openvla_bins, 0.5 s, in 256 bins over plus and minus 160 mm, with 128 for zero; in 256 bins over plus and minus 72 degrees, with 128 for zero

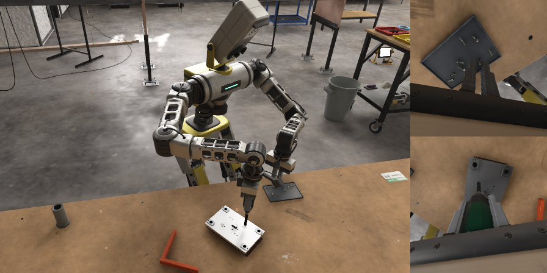R 147 224 1028, -1 83 56, -30 53 -79, 35. L 298 185 1282, -6 85 52, -78 -37 51, 10. Base. Camera 925, 2 -82 -57

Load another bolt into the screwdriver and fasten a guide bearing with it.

128 132 130 128 128 128 58 128 132 131 128 128 128 24 128 128 128
